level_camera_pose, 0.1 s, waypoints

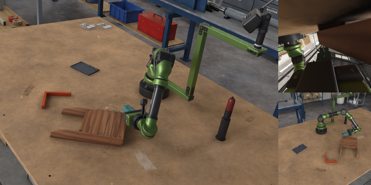R 41 852 1290, -42 16 89, -90 0 -43, 6. Camera 1696, 6 51 86, 99 -11 0
R510713572458516589410500457006

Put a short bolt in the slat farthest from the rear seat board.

R510714572458517589410500457000
